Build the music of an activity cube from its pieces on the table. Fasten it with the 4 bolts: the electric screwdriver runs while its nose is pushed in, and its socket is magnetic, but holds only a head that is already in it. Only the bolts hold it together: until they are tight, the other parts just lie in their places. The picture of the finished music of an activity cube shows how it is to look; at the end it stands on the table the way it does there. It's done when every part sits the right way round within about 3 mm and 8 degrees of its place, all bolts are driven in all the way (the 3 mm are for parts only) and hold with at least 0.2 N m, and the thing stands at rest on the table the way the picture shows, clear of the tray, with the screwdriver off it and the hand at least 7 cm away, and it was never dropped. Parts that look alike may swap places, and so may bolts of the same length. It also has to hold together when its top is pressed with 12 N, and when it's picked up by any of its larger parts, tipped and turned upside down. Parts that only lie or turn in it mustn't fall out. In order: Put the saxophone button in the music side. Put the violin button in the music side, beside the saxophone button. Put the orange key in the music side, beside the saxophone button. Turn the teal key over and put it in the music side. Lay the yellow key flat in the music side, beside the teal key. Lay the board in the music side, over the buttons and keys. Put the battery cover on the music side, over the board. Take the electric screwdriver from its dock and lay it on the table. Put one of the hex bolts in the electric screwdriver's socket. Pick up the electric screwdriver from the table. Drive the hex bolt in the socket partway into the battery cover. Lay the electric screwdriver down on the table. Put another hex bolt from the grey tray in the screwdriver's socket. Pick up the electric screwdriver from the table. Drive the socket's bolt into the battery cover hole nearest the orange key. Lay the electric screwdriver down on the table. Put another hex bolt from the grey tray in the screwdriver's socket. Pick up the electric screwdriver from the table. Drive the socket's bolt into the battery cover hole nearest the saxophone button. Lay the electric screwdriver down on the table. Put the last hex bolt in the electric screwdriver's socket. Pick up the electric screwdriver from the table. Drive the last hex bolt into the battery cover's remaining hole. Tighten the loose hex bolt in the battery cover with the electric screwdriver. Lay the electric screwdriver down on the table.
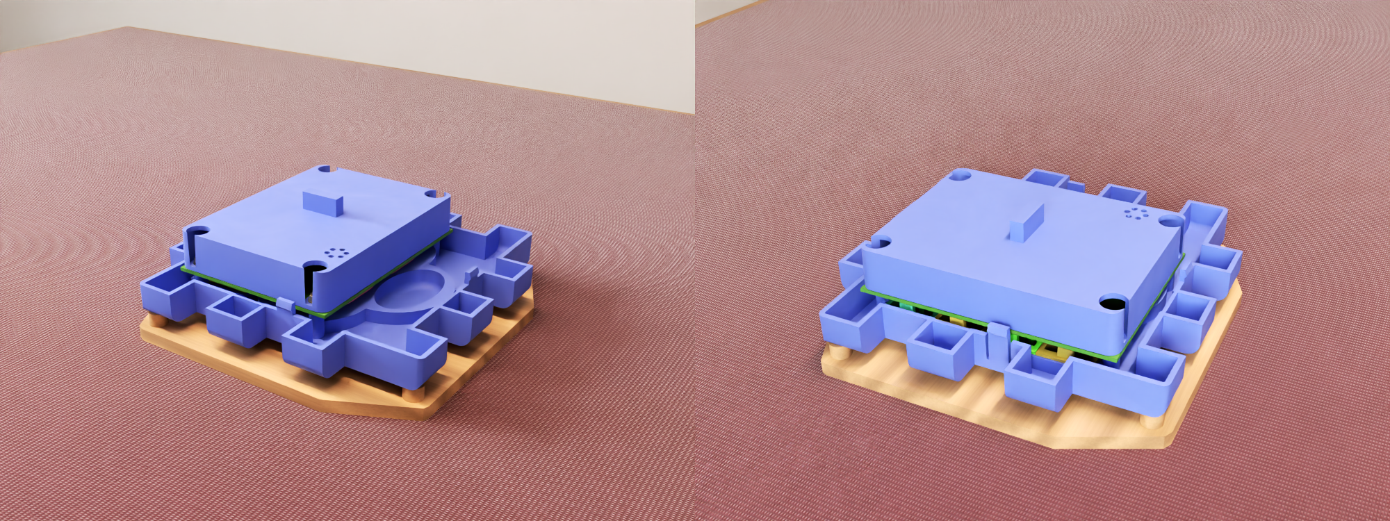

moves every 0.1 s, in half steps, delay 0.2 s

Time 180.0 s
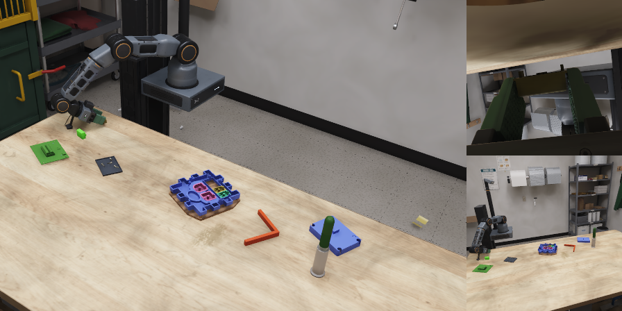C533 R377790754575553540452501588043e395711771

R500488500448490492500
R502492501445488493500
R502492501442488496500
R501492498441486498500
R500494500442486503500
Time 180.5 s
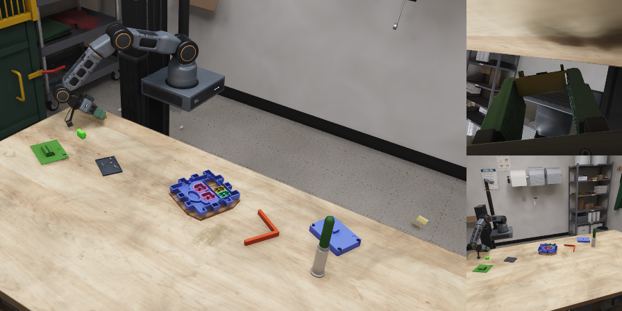C533 R377786754576561523447538575043e395701776

R500496500442484507500
R499498502443484512500
R500500500444484514500
R498500499447484517500
R497500501448482520500
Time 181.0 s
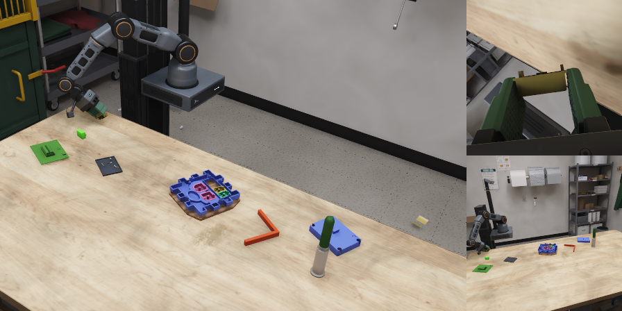C533 R377785754572570497436567537043e396691783

R497500501451482525500
R497502501454482528500
R497504501457482531500
R497508503462480535500
R497512503465478539500
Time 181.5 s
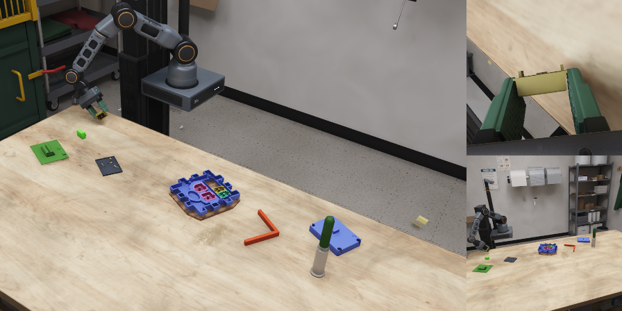C533 R376785754560576475421562497043e399683789

R497518503468478542500
R496520505473478541500
R496518505480480539500
R497516503486482533500
R499512504491486525500
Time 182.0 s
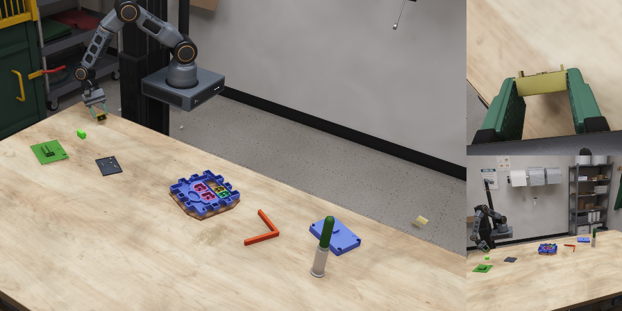C533 R375789755537582457410521463043e402677793

R499508502497492516500
R499502502
hold
hold
hold
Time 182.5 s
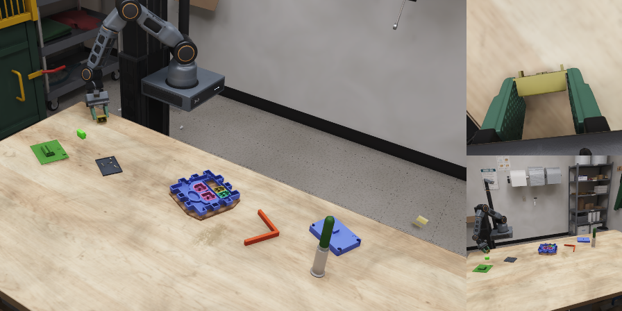C533 R375792756525585454412500453043e403676793

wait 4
R500502500
hold
R501504498
R501508498
R500508500
R500506500
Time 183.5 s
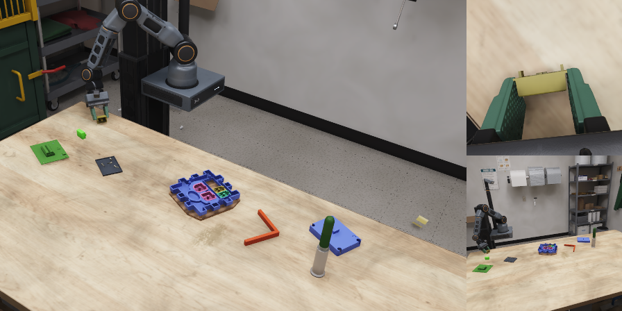C533 R375792756525585454412500453043e403676793

R500504500
R500504500
R500504500
hold
R500500500
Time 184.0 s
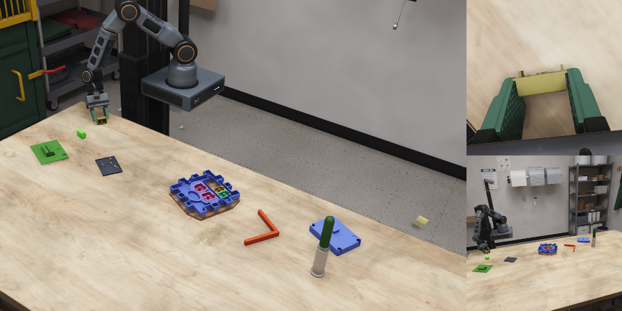C533 R375794756525585454412500453043e402677793

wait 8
R500500500500500500514
R500500500500500500510
hold
hold
hold
hold
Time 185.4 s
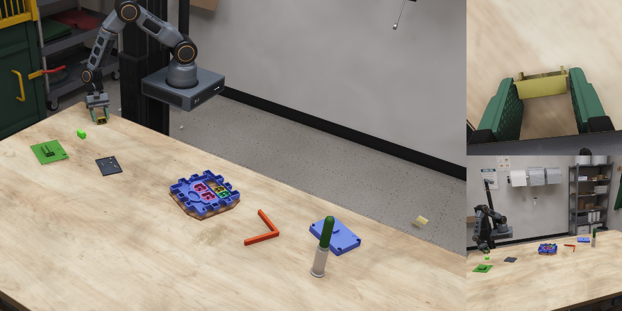C533 R375794756525585454412500453052e402677793

hold
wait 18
R500498500505500504500
R500498500512500508500
R503496499527500514500
R503496499539500520500
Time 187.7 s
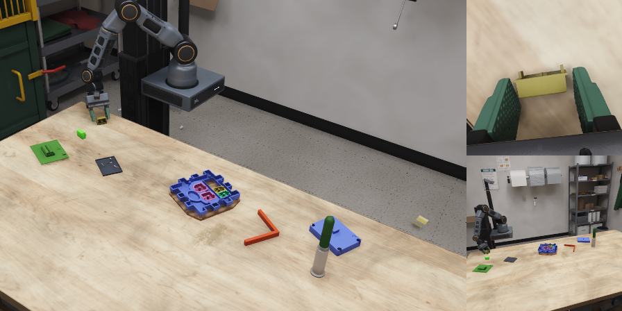C533 R375794756523587456412500453053e402677793

R501494496541500523500
R501494496534500518500
R501494498531500515500
R501494498531500515500
R501494498538500520500
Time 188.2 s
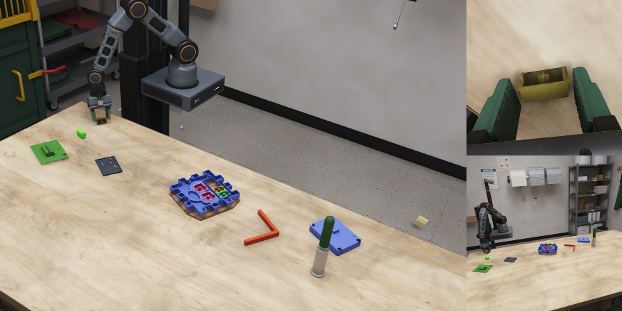C533 R375792755508599486412500453053e410672786

R501496498546500525500
R501498496553500529500
R501500496557502531500
R501502496561502532500
R501502496562500535500
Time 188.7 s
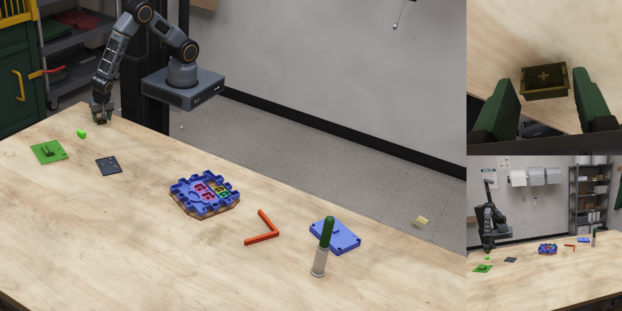C533 R376791755487596526412501453053e417672776

R504502495558500533500
R503504497551500529500
R503504499543500522500
R503502499531500515500
R501502498518500509500
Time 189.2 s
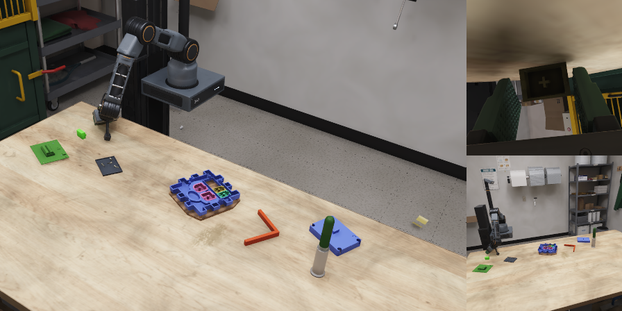C533 R376792754464564568412500453053e420687758

hold
hold
hold
hold
hold
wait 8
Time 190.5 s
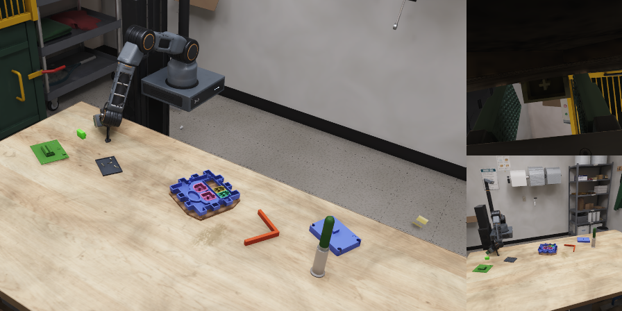C533 R376792753461553575412501453053e421694754

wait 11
R502500501500500500460
R502500501500500500460
R500498500500500500460
R500498500500500500460
R500500500500500500490
R500500500499500502490
R500500500500500500490
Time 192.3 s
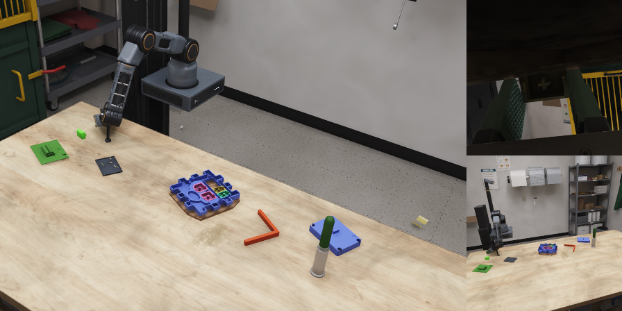C533 R377792753461553575412501453043e421694754

R500500500500500500500
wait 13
R500496500
R500492500
R500484500501500498500
R501480503500502494500
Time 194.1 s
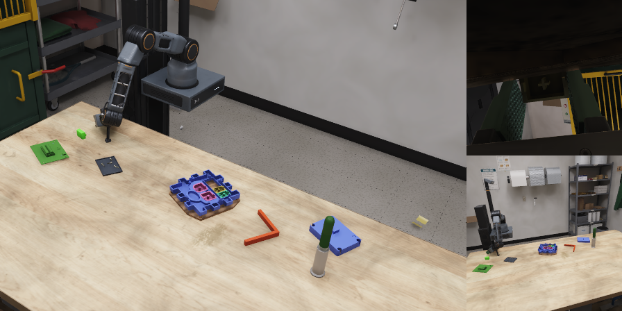C533 R377792753460553575412500453043e421694754

R503480503497508484500
R502482505495514473500
R504486508491518459500
R504490508485520448500
R504492506476518443500
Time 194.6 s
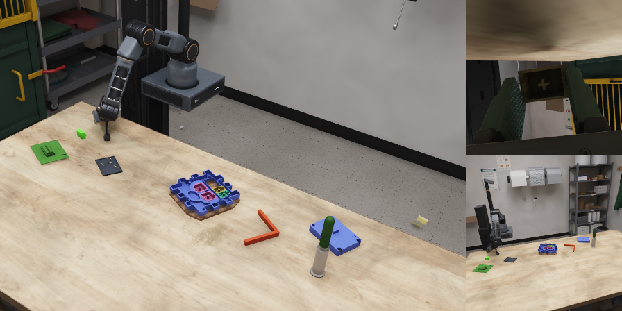C533 R377787754471559576410510458043e420689757

R505494504469516442500
R505496504463514449500
R504498501457514453500
R502500501453514460500
R502500501448514467500
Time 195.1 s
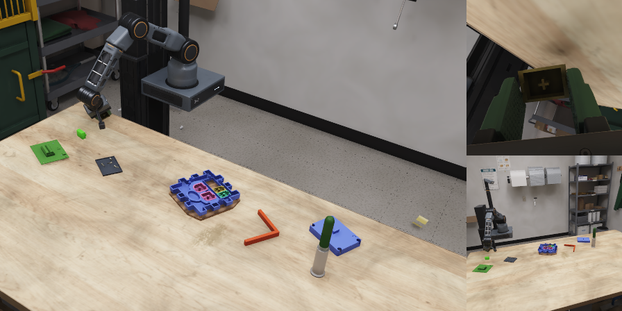C533 R378785755512577563417543465043e412685767

R500502500445516476500
R499502497444516484500
R496506499444514491500
R494508498443514499500
R494512500444516508500
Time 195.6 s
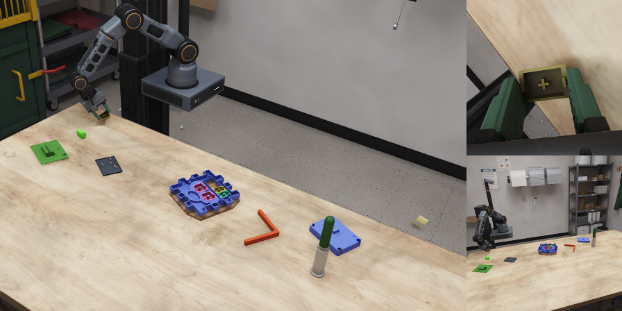C533 R378786755545588514426546451043e406681779

R492514499448518515500
R492516499457518521500
R491514501467518522500
R493510502479514518500
R496506501490508511500
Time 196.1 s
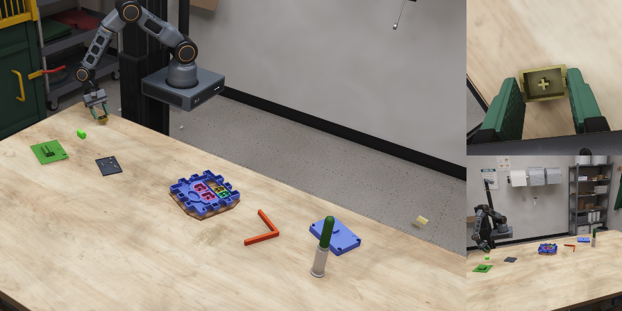C533 R376789755535587465416513448043e404676791

R497504501496504505500
R500502500
hold
hold
hold
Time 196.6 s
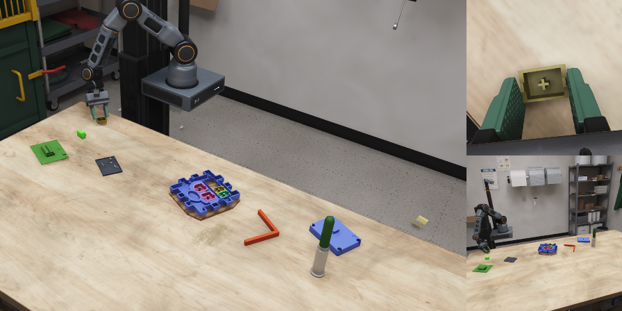C533 R375791755524585454411500454043e403675793

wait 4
R500502500
R500504500
R500508500
R500508500
R500508500
R500506500
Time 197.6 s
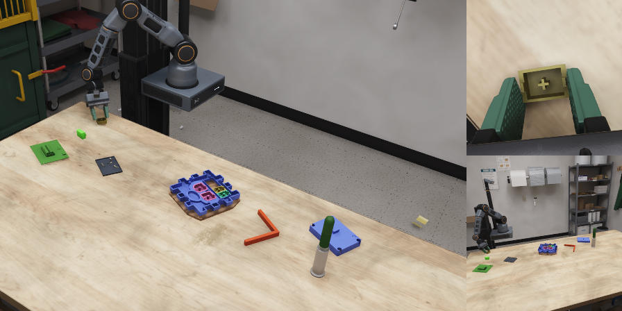C533 R375792755524585454411500454043e403676793

R500504500
R500502500
R500502500
R500502500
R500504500
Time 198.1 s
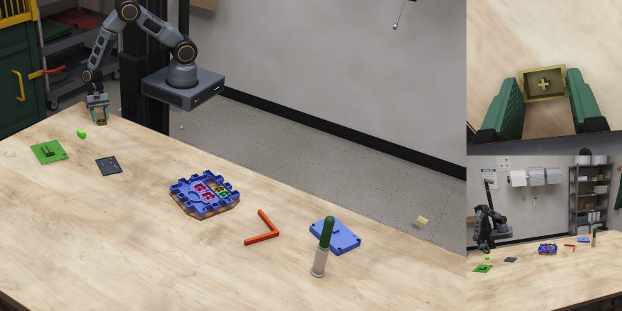C533 R375793755524585454411500454043e402677793

R500500500
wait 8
R500500500500500500514
R500500500500500500510
hold
hold
hold
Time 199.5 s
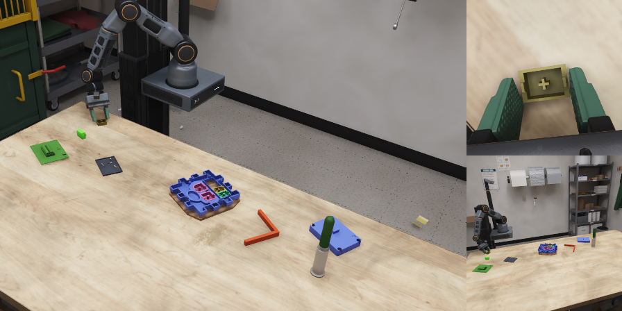C533 R375793755524585454411500454052e402677793

hold
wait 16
R500496500
R500490500
R500478500
R500464500
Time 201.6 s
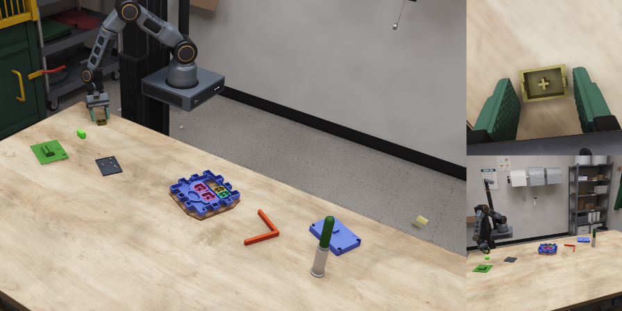C533 R375793755524585454411500454053e402677793

R503456503504500501500
R509456505510500501500
R517468506521498501460
R529486513533498503460
R540504518541500510460
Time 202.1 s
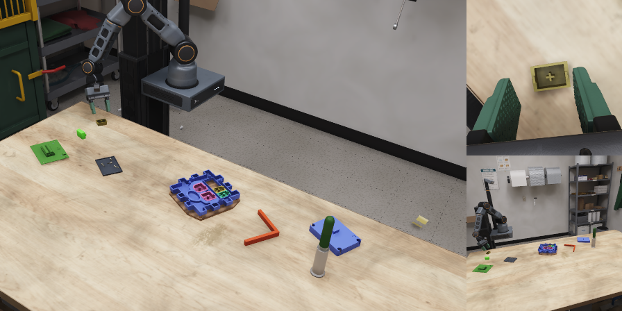C533 R376783756524588458411502454053e408670794

R549516524543500517500
R548520521539498522500
R542520519532498524465
R533516514520498520500
R524510511512498515500
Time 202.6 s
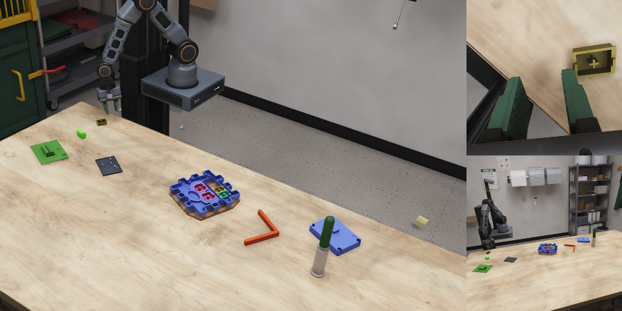C533 R388785761511599492411506455030e419664789

R515504505505498510500
R506502502
hold
hold
hold
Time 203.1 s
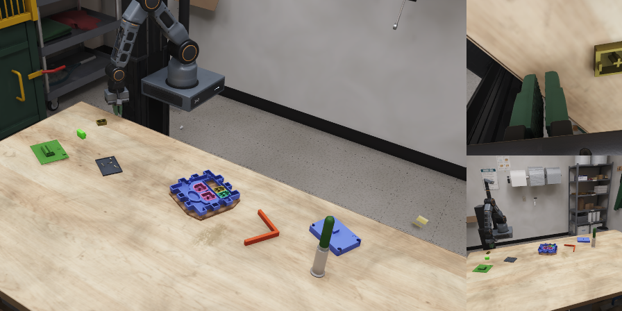C533 R392787763500600499411500454007e423662787

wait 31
R497500497
R489500494
R475502487502500501500
R462502480
R452502474
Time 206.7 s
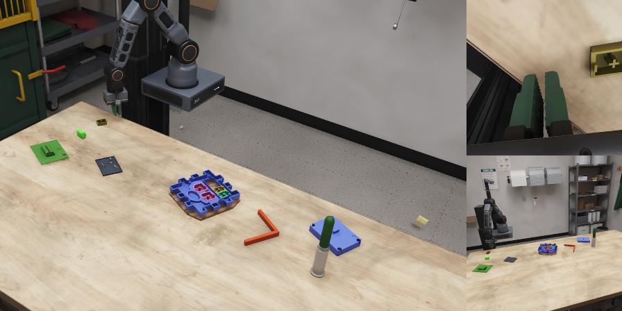C533 R391787762501600499411500454007e423662786

R441500469500502500500
R443504469
R448508473
R461510480
R473514486
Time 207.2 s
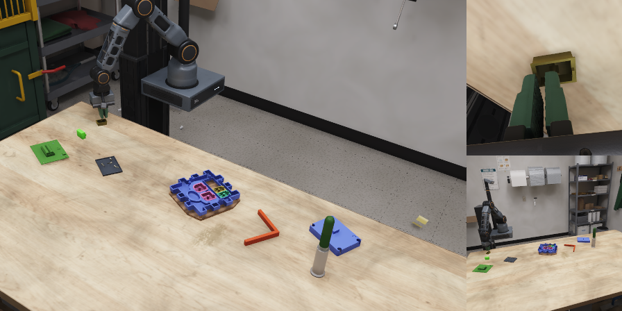C533 R377788754501600500411501454007e417668783

R486516493
R494516498
R500514500
R502510501
hold
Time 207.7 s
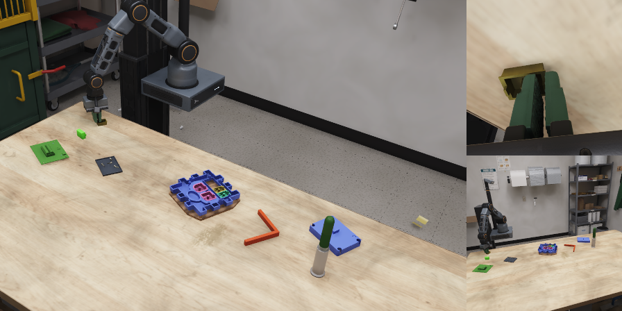C533 R371792752501600500411501454007e412673780

hold
R500500500500500500493
hold
hold
hold
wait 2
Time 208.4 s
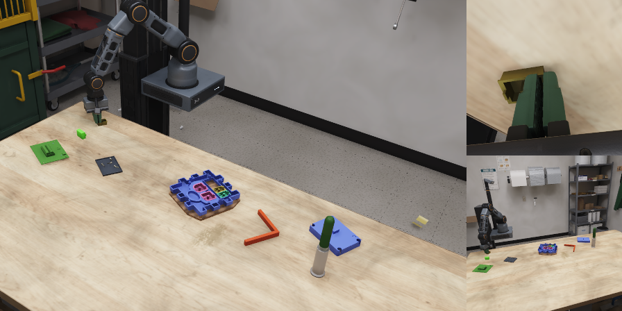C533 R372793752501600500411501454002e412674780

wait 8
R500498500
R500494500
R500486500
R500480500
R506476496
R513476488
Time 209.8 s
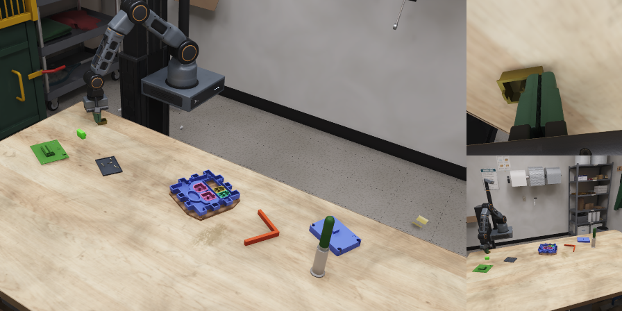C533 R371792752501600500411501454001e412673781

R529478472
R547484457502498501500
R562488446
R573490437500498500500
R577492434
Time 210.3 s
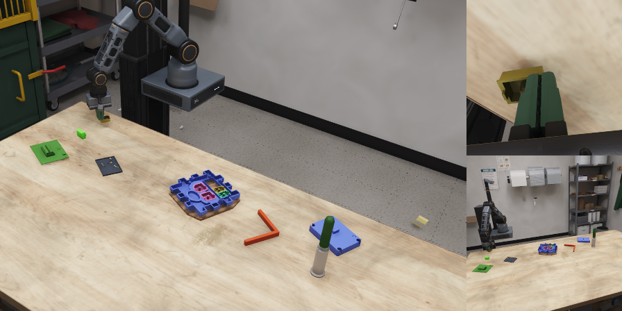C533 R376786748500600500411500454001e418669779

R577492432498498499500
R578492430
R578492430500498500500
R576492429500496500500
R576492429
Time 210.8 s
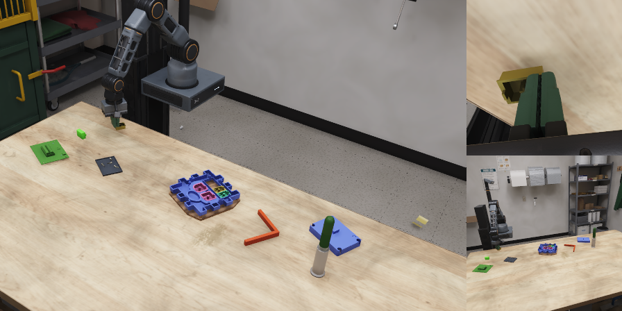C533 R398783729500600500412500452001e429667771

R577492427
R578492430498498499500
R577492432499496497500
R575494431
R573494431500498500500
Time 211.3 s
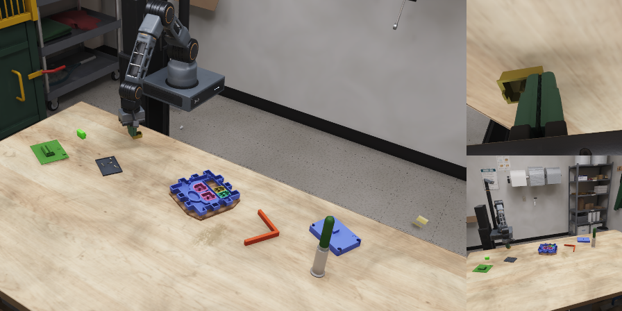C533 R419781709500600500413500450001e440669763

R573492431500498500500
R576490429498496499500
R576492429
R578494430
R578494430500498500500
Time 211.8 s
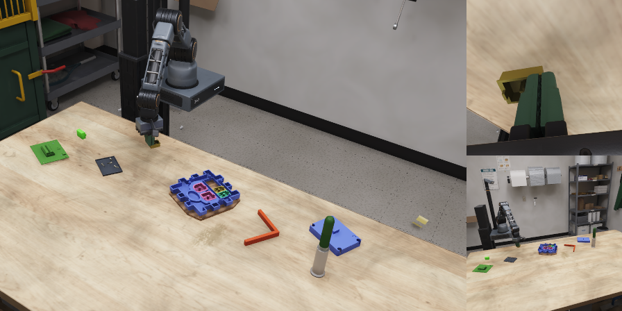C533 R439779691500600500415500448001e450675755

R578494430500496500500
R578494430
R572494434499498497500
R563494442
R548494455498498499500
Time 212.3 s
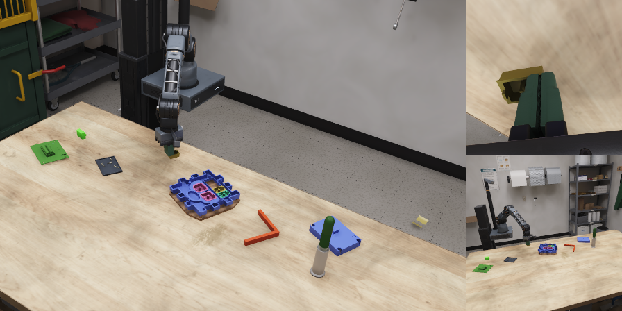C533 R461777672500600501416500446001e460687746

R533496472
R518498485
hold
hold
hold
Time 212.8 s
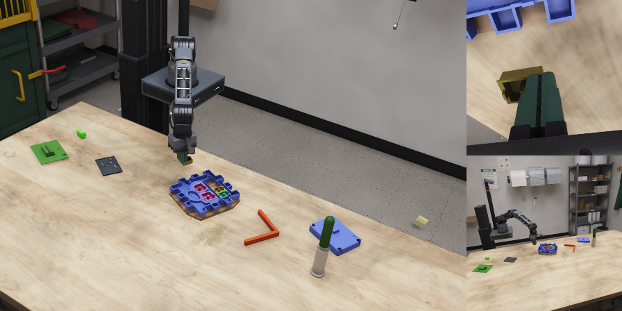C533 R472776661500600500416500445001e466698741

hold
hold
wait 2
B502500500
B511500501
R504500499 B526500502
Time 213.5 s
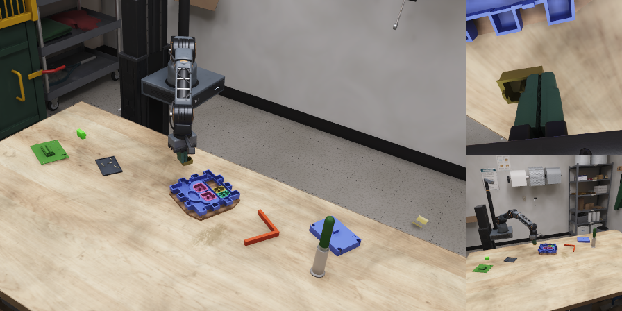C533 R472776661501600500416500445001e466698741

R509502499 B540500504
R511502500502498501500 B548500505
R506500500 B546500505
B537500505
R497498501 B522500503
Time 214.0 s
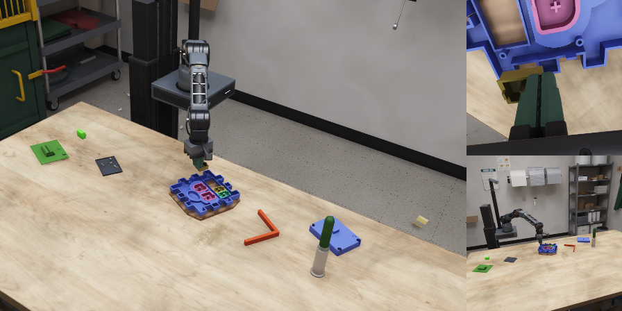C533 R490776652501600500417501444001e480698733

R493498502
R489498502498502499500
R492498499
R496500499
hold
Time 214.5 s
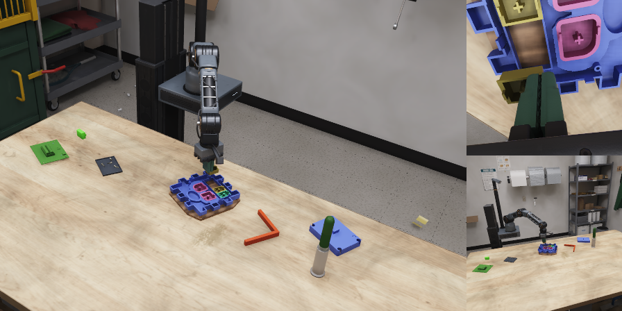C533 R497776648501600500417500444001e489698728

hold
hold
R503500499
hold
R502500501
R500500500
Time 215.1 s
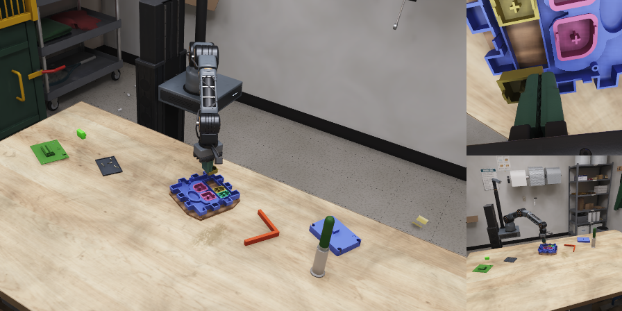C533 R497776648501600500417500444001e489698728

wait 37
R500502500
R500506500
R500510500
R499512502
R499512502
